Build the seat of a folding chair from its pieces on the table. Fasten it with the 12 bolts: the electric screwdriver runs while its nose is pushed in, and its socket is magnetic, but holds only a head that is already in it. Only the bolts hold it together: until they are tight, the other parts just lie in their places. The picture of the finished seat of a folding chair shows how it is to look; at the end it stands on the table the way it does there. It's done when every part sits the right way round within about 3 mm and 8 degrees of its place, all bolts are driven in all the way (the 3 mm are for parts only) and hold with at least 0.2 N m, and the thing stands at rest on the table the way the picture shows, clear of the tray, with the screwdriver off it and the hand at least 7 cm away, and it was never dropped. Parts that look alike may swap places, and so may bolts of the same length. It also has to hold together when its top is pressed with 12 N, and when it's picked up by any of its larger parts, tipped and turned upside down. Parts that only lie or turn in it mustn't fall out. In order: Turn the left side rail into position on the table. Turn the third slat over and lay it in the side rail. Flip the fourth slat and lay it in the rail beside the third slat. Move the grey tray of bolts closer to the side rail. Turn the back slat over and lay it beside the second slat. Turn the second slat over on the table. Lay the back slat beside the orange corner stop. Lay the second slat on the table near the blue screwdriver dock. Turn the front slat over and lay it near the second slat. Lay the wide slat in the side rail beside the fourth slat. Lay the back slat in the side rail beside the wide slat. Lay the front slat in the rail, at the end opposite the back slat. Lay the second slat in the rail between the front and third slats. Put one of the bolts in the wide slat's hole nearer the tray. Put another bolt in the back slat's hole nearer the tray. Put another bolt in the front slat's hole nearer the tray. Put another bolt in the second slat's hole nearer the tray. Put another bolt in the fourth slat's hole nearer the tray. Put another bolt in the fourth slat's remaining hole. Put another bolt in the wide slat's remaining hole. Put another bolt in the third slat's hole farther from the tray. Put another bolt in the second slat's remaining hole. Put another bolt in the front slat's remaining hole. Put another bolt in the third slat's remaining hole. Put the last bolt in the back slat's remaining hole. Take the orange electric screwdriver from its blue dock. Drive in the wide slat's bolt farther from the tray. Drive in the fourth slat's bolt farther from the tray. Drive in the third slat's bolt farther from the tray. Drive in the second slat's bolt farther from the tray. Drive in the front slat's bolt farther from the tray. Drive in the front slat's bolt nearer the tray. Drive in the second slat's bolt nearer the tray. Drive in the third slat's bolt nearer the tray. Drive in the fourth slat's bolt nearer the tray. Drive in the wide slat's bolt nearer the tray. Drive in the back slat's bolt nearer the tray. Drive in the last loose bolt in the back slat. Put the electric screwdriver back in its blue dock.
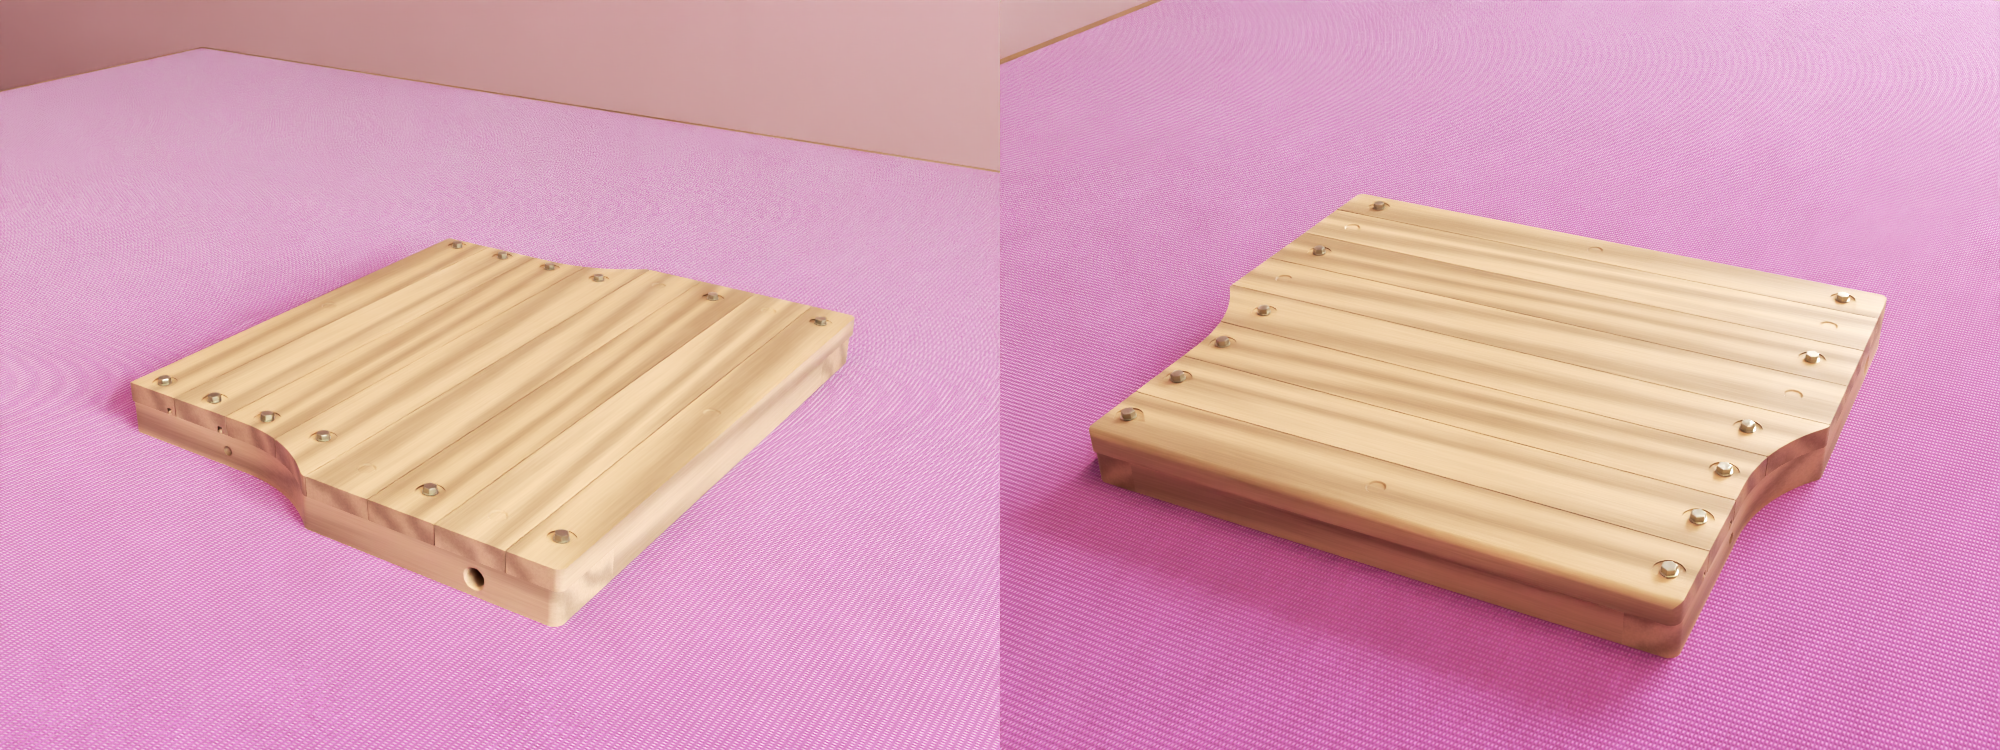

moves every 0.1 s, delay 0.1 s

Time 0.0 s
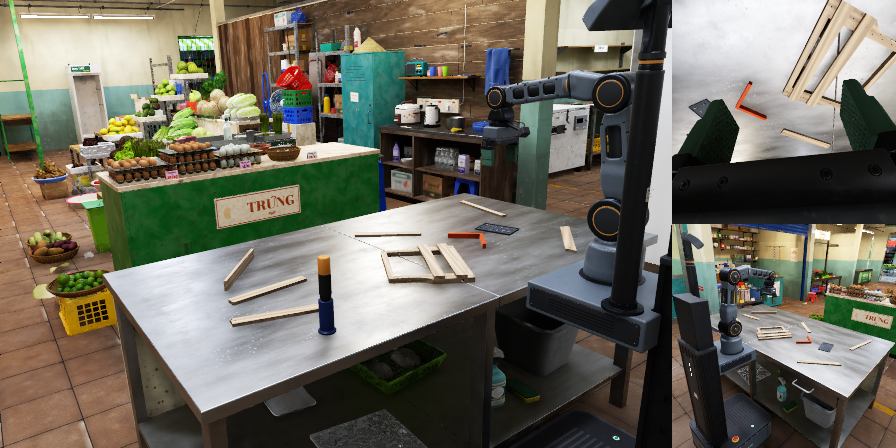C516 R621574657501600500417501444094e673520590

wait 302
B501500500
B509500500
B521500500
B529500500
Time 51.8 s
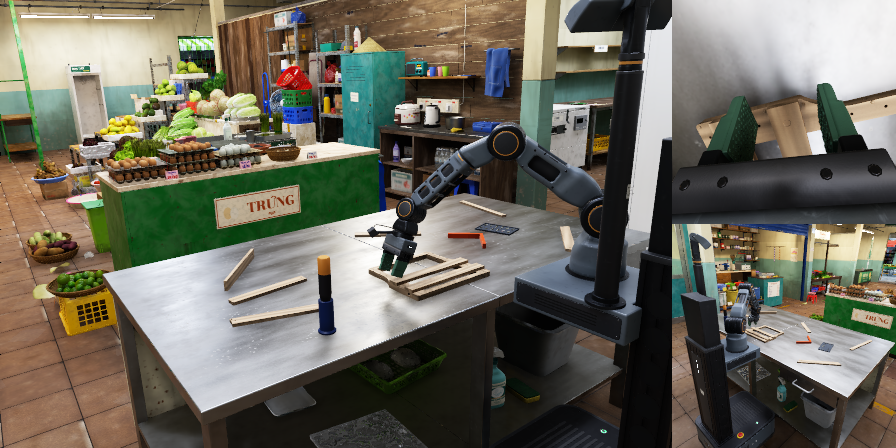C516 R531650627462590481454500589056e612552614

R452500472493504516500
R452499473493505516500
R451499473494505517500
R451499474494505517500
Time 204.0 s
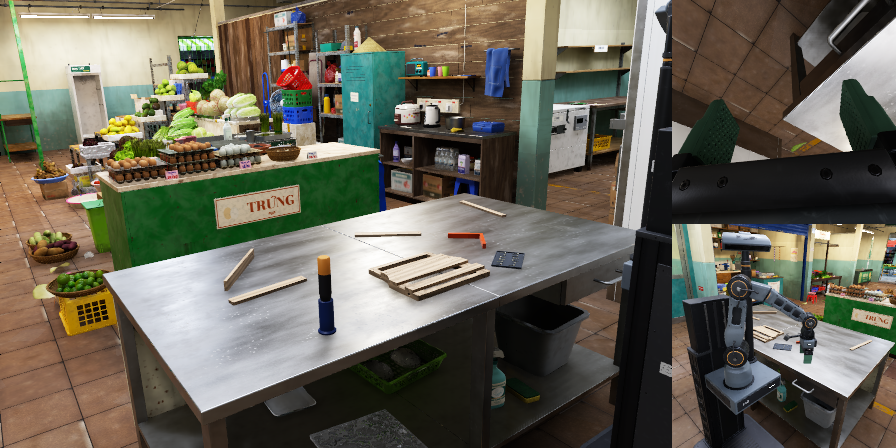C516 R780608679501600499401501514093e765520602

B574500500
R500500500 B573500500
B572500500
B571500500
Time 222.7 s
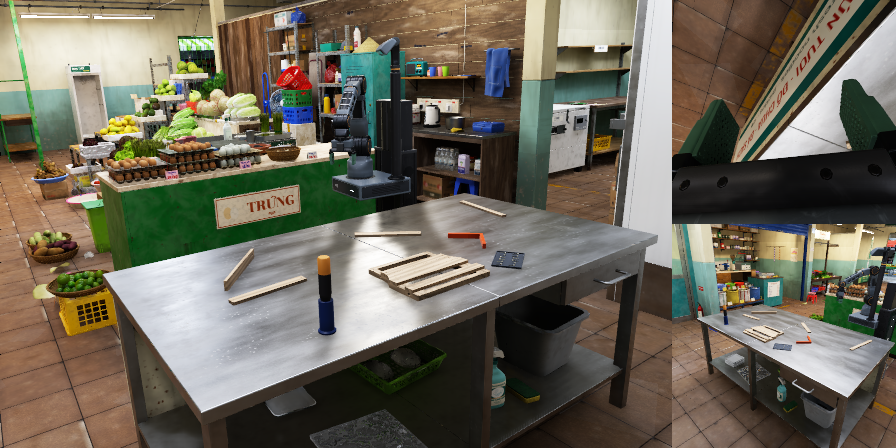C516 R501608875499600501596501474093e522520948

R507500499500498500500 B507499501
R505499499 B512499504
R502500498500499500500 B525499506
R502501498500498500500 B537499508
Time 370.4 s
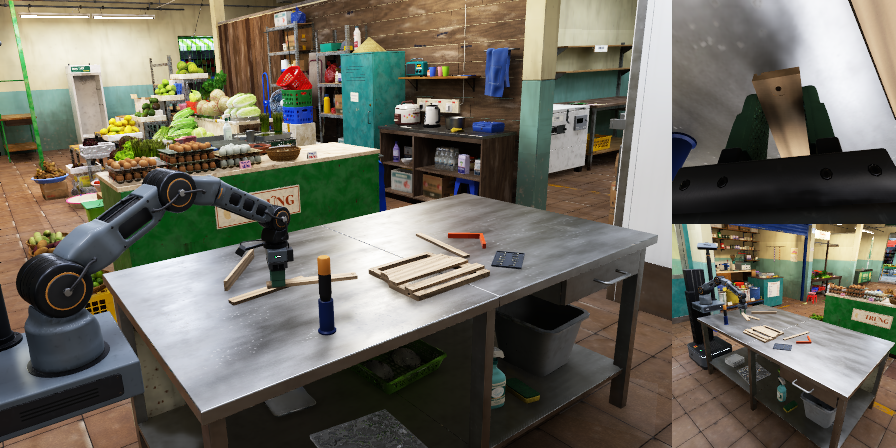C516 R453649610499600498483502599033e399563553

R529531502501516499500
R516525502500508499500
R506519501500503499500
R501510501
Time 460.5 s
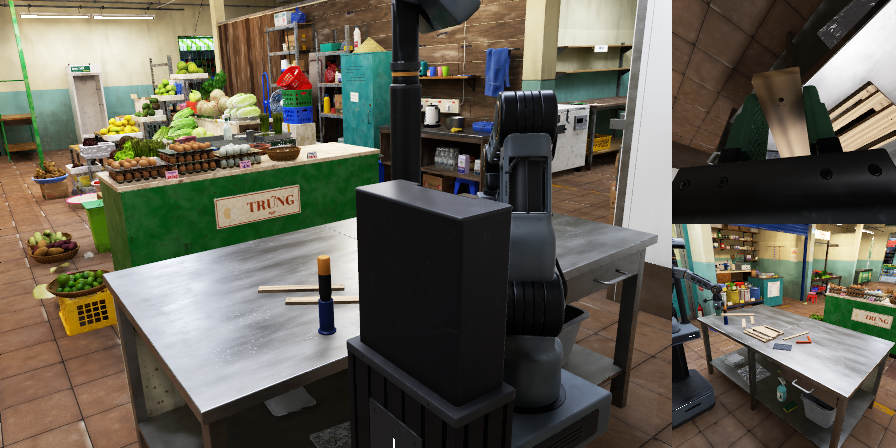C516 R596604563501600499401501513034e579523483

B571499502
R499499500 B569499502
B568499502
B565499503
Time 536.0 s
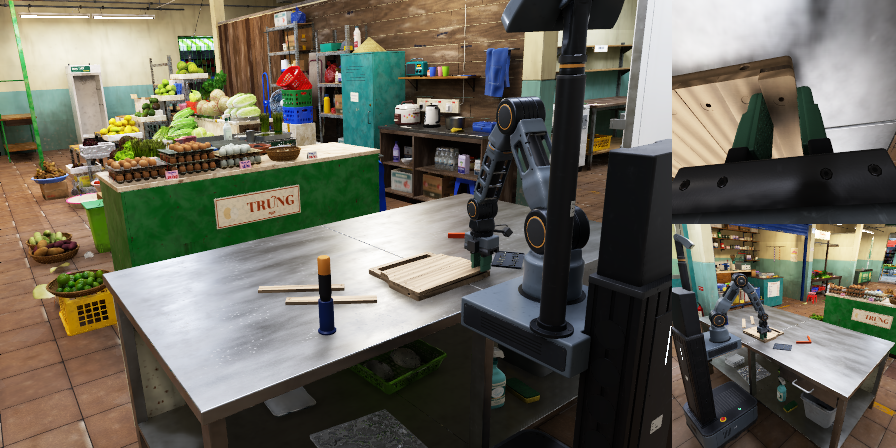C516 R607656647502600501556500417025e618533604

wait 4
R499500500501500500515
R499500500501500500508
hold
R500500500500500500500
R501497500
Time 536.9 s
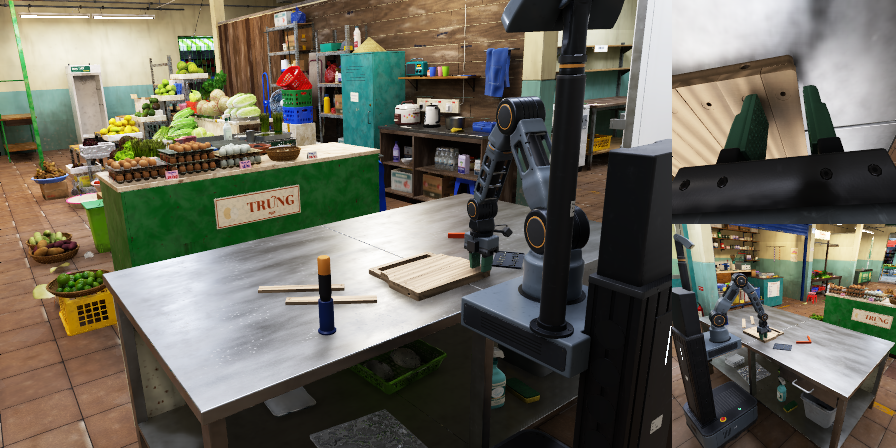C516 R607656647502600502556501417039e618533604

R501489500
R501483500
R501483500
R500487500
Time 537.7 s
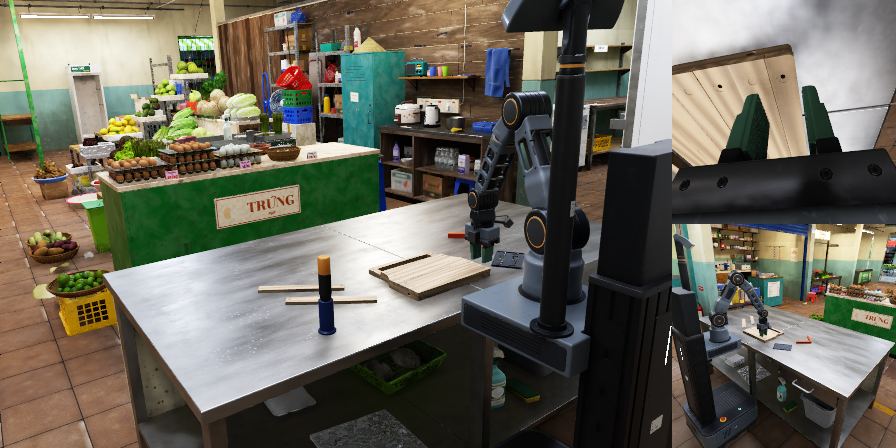C516 R607648647501600502556501417033e619530598

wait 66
R499499500500500500523
R496490499500501500500
R489483499500502500500
R473487497500504500500
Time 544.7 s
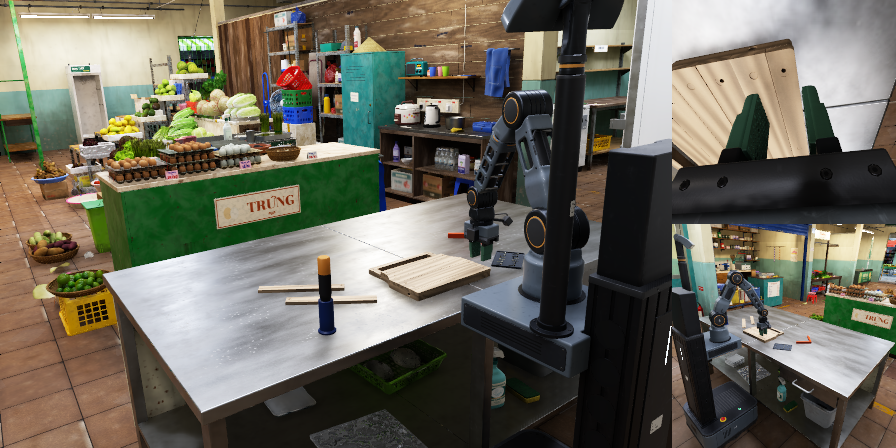C516 R606646646502600502555500417035e619529597

R458495497500506500500
R449501497500508500500
R448504496499508501500
R448505496499508501500
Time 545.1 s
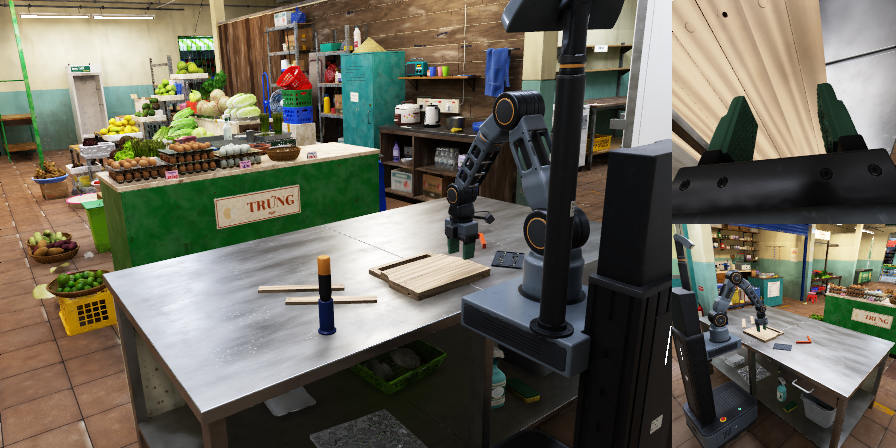C516 R588644645502600502547500412056e613529595

R448504496500508501500
R447503496500508501500
R447503495500508501500
R448503496500508501500
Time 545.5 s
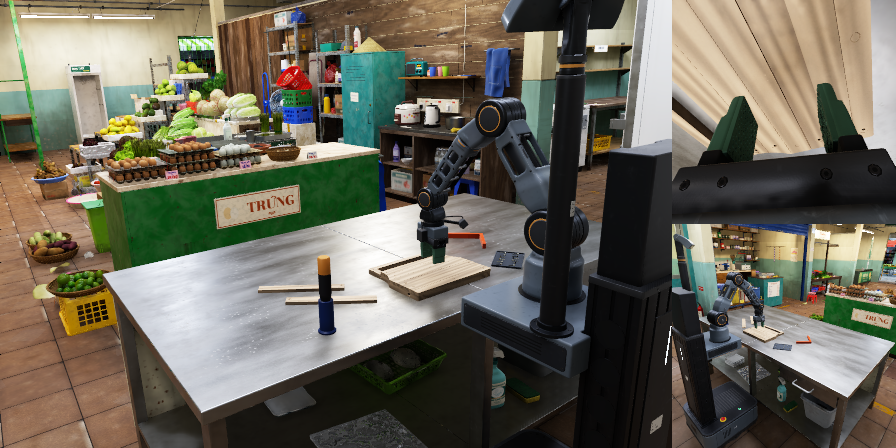C516 R565645642502600501536500407056e602533596

R449503496499508501500
R449504497499508501500
R448505497500508500500
R447504497500508500500
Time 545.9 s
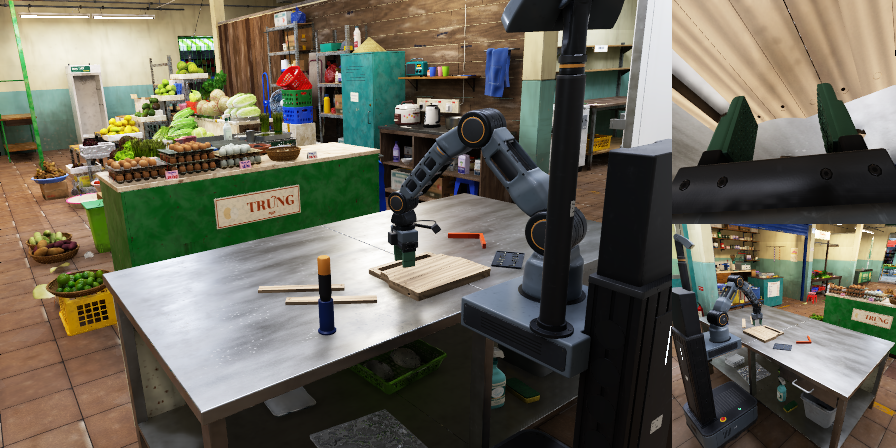C516 R543647640501600500525500403056e591539597

R448503496500508501500
R449504496500508501500
R449504496500508501500
R449504497500508501500
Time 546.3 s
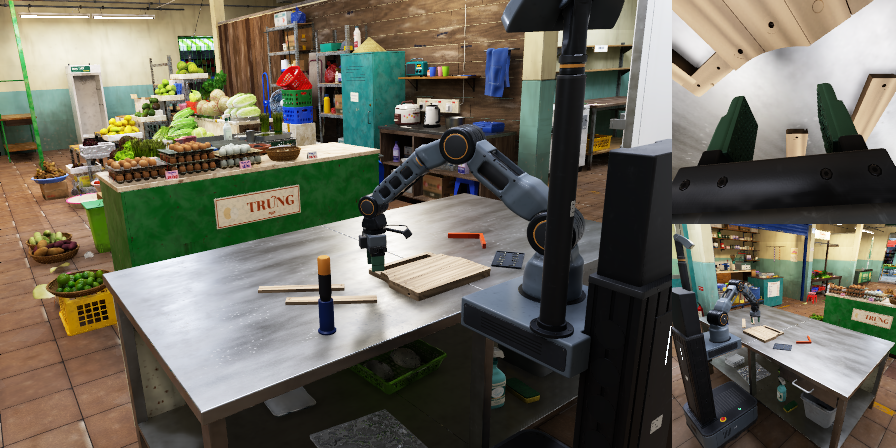C516 R521648638502600500513500401056e579549597

R450504497500508501500
R455504496500508501500
R460505495500507501500
R474507497
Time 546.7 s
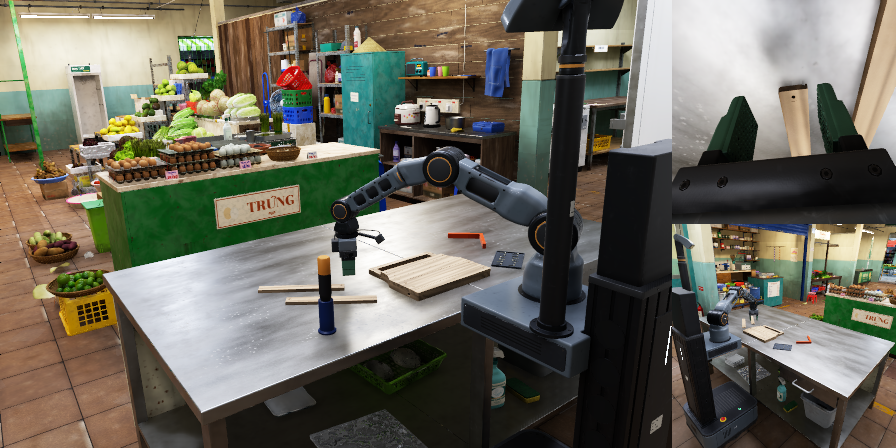C516 R500650636501600500501500400056e568563597

R488510499
R497507500
R499502500500501500500
R500500500
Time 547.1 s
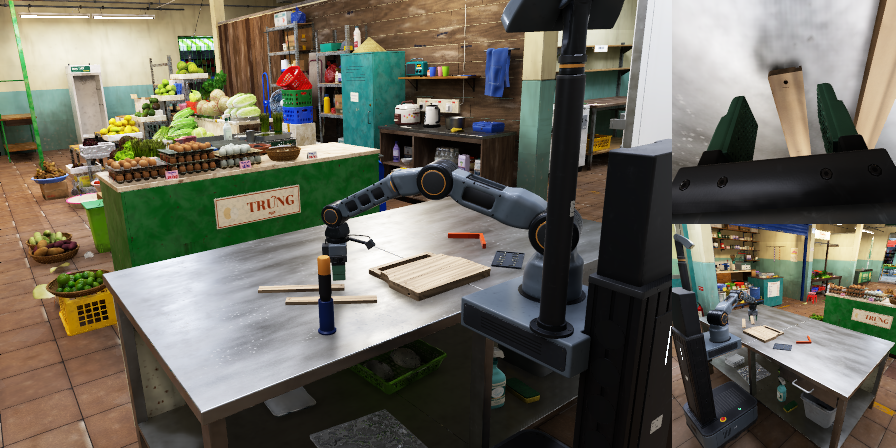C516 R495653635501600500499500400056e564572597

hold
hold
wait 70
R497504500500500500490
R492512500
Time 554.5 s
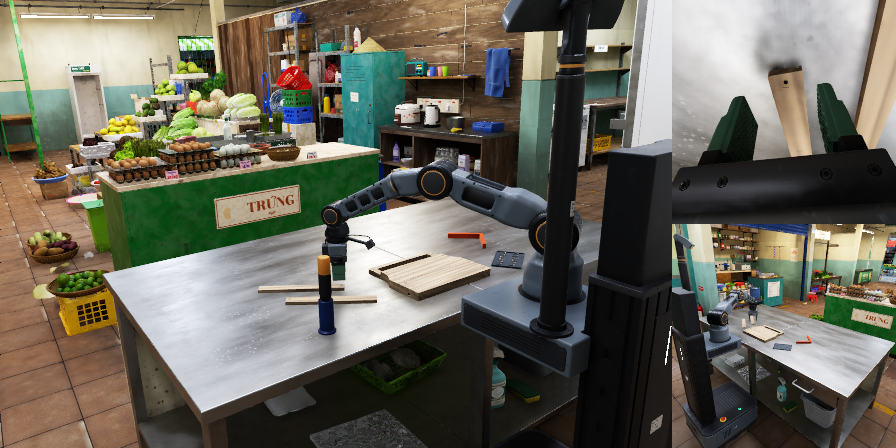C516 R495653635501600500498500400056e564572597

R489518499500499500500
R490519499
R493516499
R496511500
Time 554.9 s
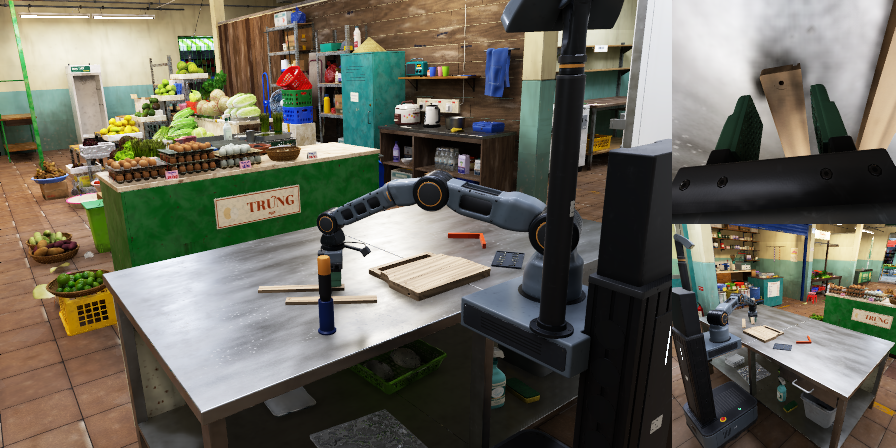C516 R491659635501600500499500400046e561580597

R499506500500500501500
R500503500
hold
hold
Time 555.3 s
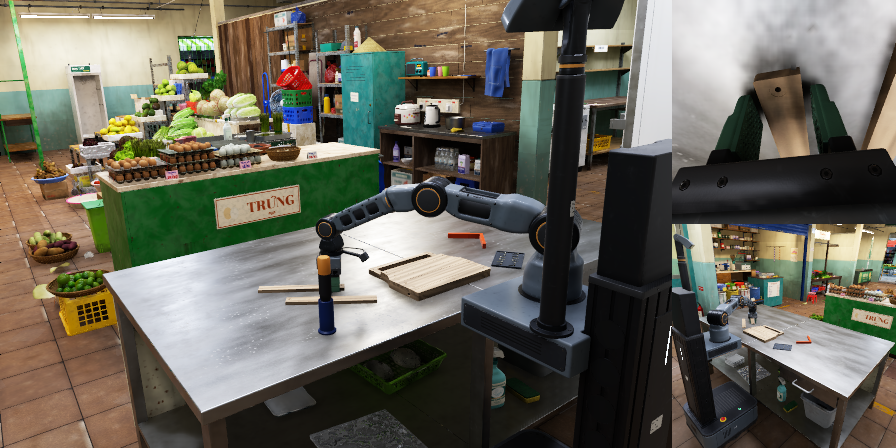C516 R490663634500600500499500400046e561583597

hold
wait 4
R500499500
R500498500500500500460
R500499500500500500460
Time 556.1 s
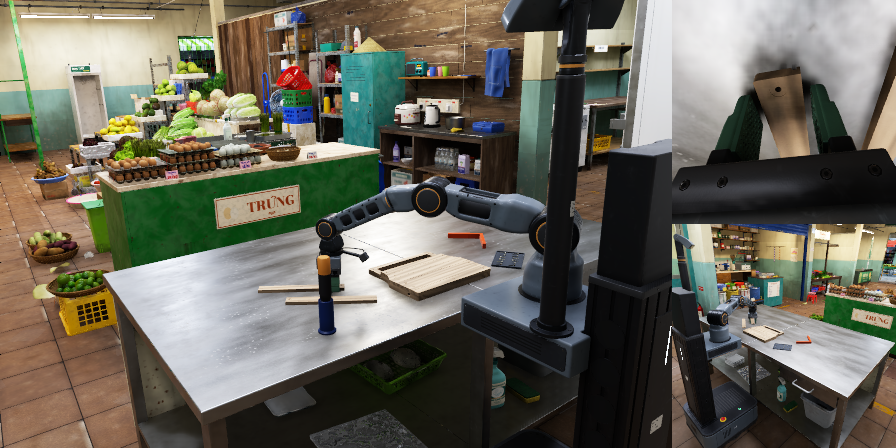C516 R490662634500600500499500400046e561583597

R500500500500500500460
hold
hold
R500500500500500500464
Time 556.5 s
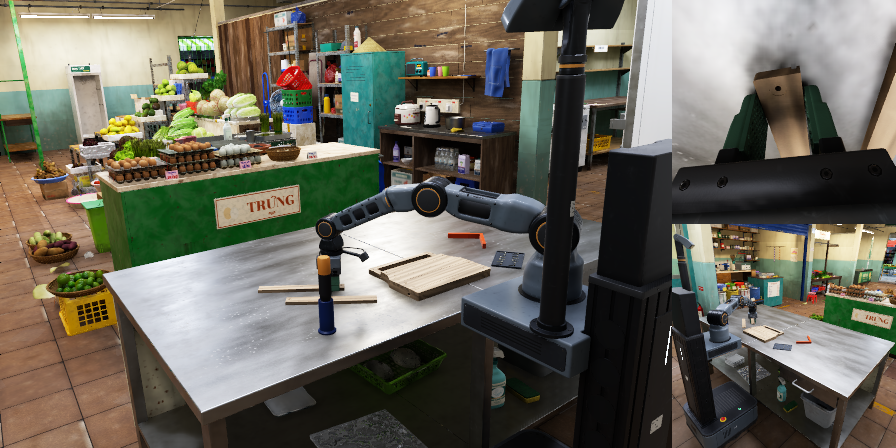C516 R490662634500600500499500400034e561583597

hold
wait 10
R501492501
R503481502
R512470507500498500500
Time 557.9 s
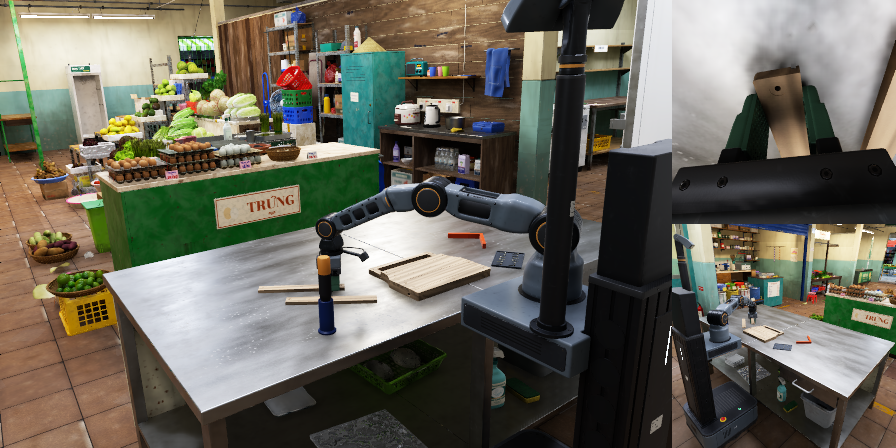C516 R490661635501600500499500400033e561583597

R524464514500495500500
R534468522500493500500
R540480528500492500500
R542490531500491499500
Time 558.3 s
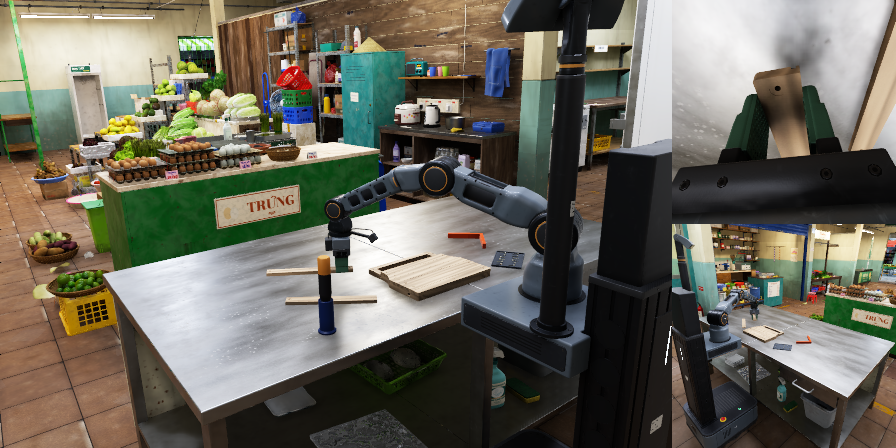C516 R499648640500600501505501400033e567568599

R543493532500490499500
R543495532500490500500
R544497532500491500500
R544497531500491500500
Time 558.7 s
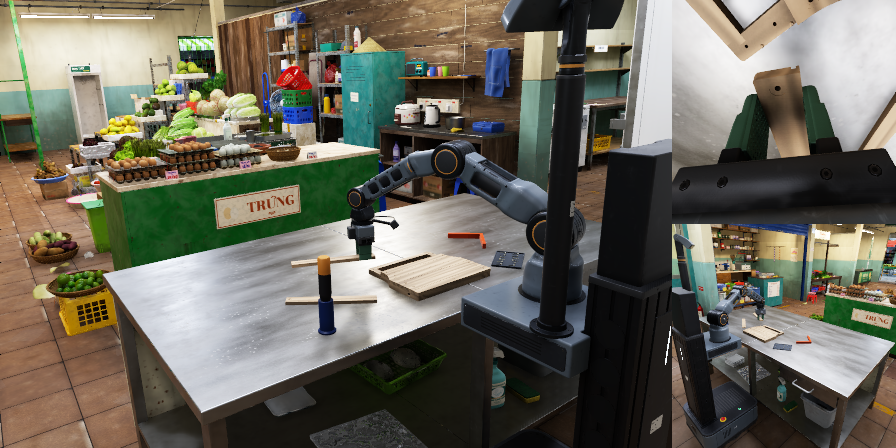C516 R517645654501600500520500402033e576559605

R544495530500491500500
R545495531500490500500
R545499531500490499500
R544500531500491499500
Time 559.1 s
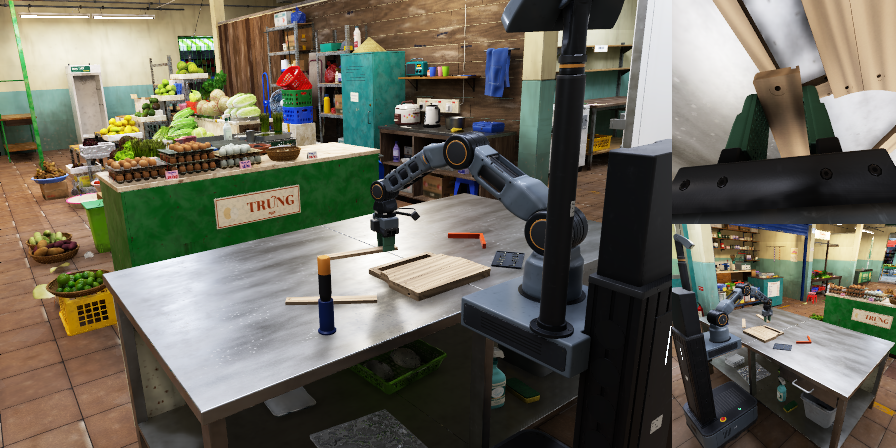C516 R537643668501600500534500406033e586555611

R544500532500491500500
R544500532501491500500
R543502530501491500500
R538508526500491500500
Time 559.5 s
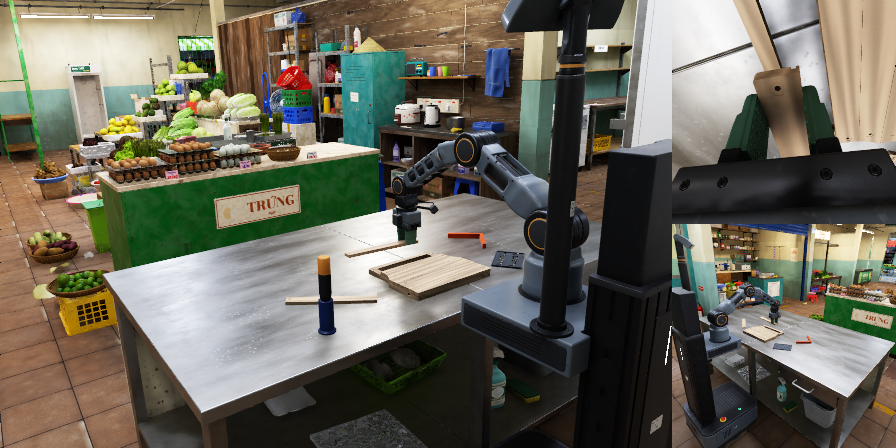C516 R555643682501600500547499412033e595556618

R532517522500493500500
R521521515500496499500
R509519507
R502513502501499500500
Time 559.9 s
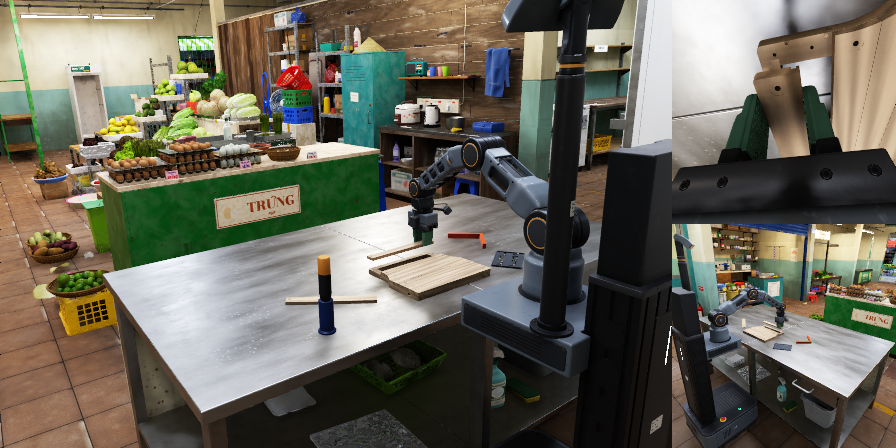C516 R569649692502600500556499417033e600561624

hold
hold
hold
hold
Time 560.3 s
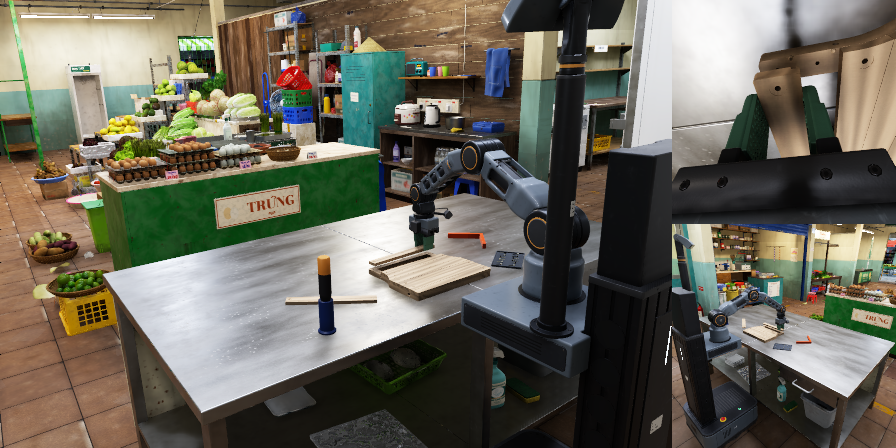C516 R569653693502600501556500417033e600562625

hold
hold
hold
hold
R500500500
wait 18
R500501500
R499505500499500501500
R499510500
R499511500
R499509501500500500500
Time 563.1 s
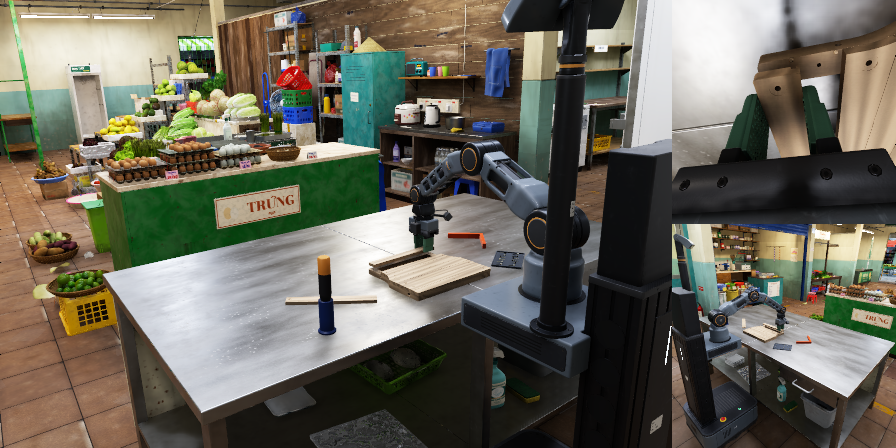C516 R569655693501600500557499418033e600564626

hold
hold
hold
hold
hold
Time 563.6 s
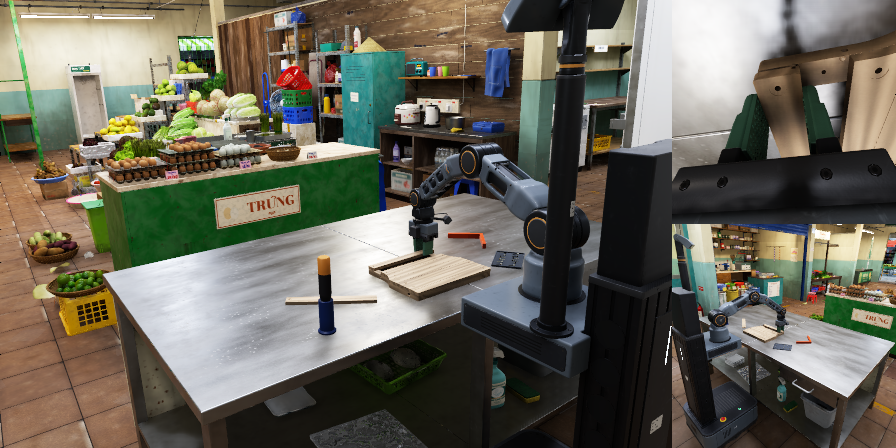C516 R569657693501600500556499417033e599566626

hold
hold
hold
hold
R500500500500500500514
R500500500500500500508
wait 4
R500498500
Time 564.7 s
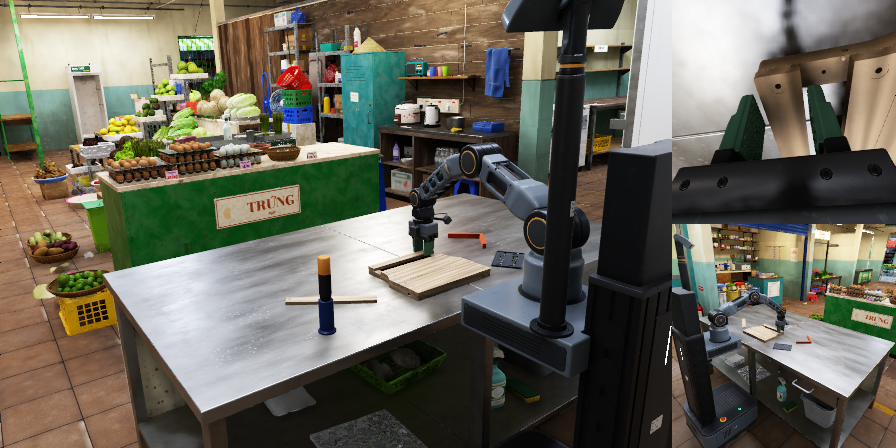C516 R569657693501600500557499417041e599566626

R499491500
R499484500
R500483499
R500486499
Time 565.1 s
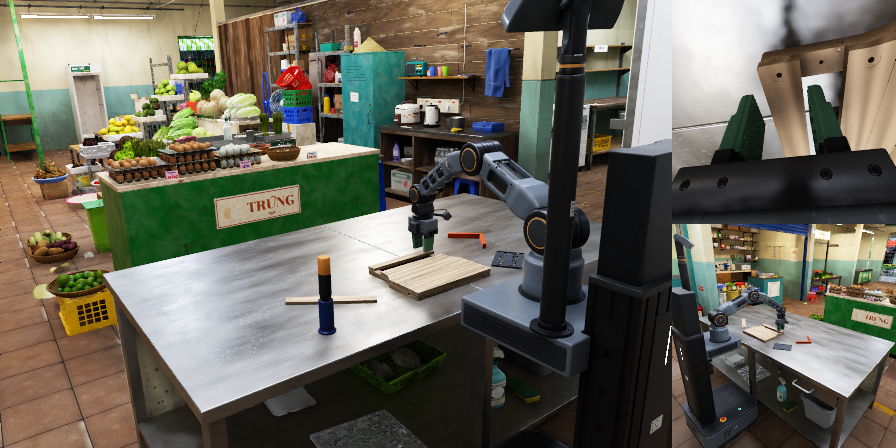C516 R569653693501600500556499417041e599564625

R500493500
hold
hold
R500499500
hold
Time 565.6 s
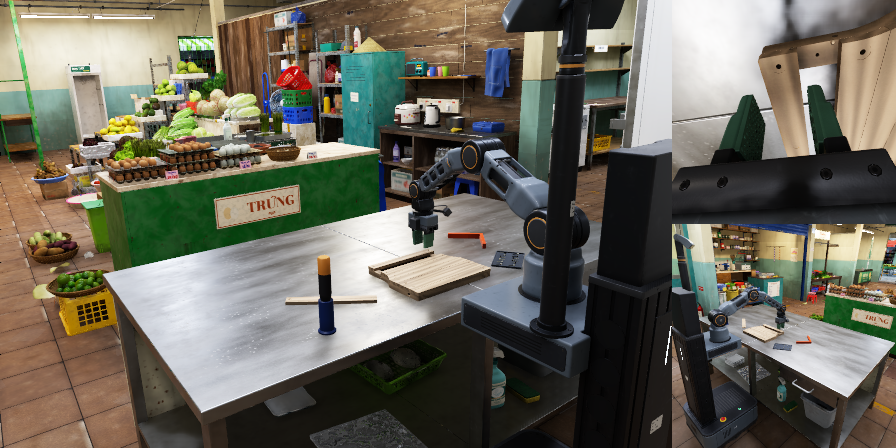C516 R569650693501600500557499417041e600562624

hold
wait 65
R500500500500500500515
R498492497500501500500
R494483491500502500500
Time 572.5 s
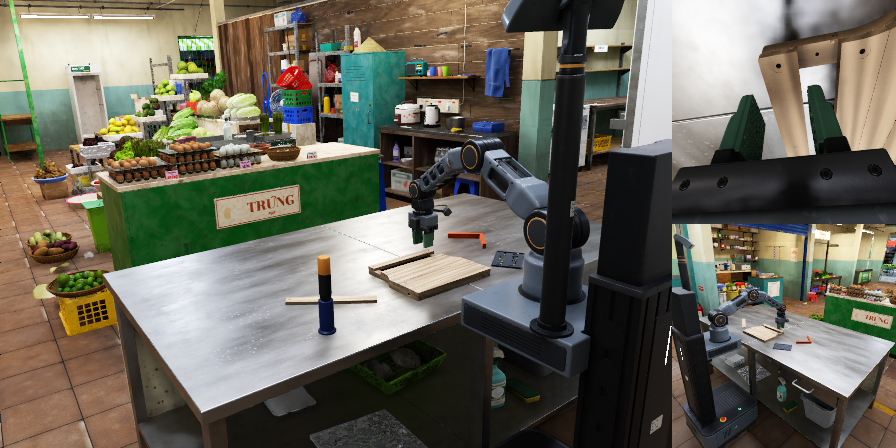C516 R569650693501600500556499417041e600562624

R485484478500505500500
R476494465500508500500
R471499457500509500500
R471500454500510500500
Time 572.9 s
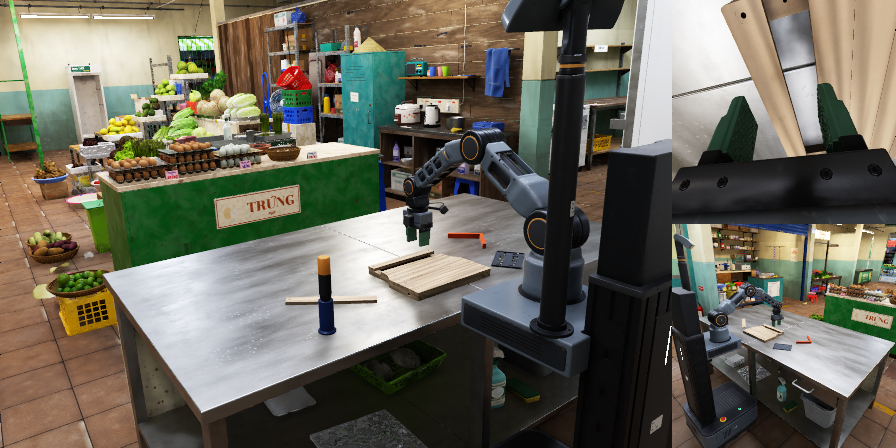C516 R561645681501600500549500413056e598554618

R471501453500510500500
R470503454499510500500
R471504454499510500500
R471504454500510500500
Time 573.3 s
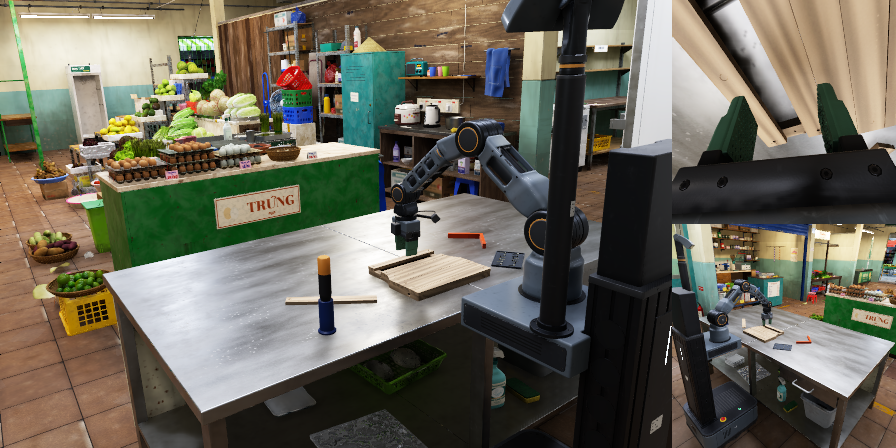C516 R549646661501600500535500406056e592547608

R471504454500510500500
R470504455500510501500
R470504455499510501500
R469503455499510500500
